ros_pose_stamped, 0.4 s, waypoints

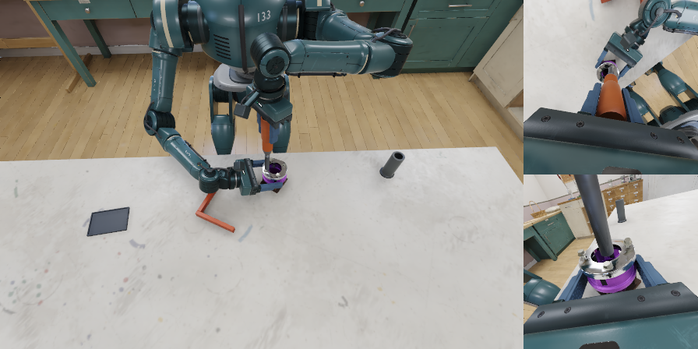R 424 86 47, -23 95 -22, 97 24 0, 80. L 437 63 251, -1 0 -100, -82 -58 1, 34. Base. Camera 882 43 724, -56 0 -83, 2 100 -1
right_pose: {position: {x: 0.4240, y: 0.0858, z: 0.0466}, orientation: {x: -0.480, y: -0.617, z: -0.386, w: 0.491}}
right_gripper: {position: 0.0796}
left_pose: {position: {x: 0.4371, y: 0.0630, z: 0.2508}, orientation: {x: 0.888, y: -0.460, z: -0.003, w: 0.004}}
left_gripper: {position: 0.0342}
base: {forward: 0.0000, left: 0.0000, turn_left: 0.000}

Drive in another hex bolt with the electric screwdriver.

right_pose: {position: {x: 0.4233, y: 0.0855, z: 0.0475}, orientation: {x: -0.481, y: -0.618, z: -0.383, w: 0.490}}
right_gripper: {position: 0.0697}
left_pose: {position: {x: 0.4515, y: 0.0914, z: 0.2604}, orientation: {x: 0.889, y: -0.457, z: -0.001, w: 0.002}}
left_gripper: {position: 0.0011}
base: {forward: 0.0000, left: -0.0003, turn_left: 0.000}
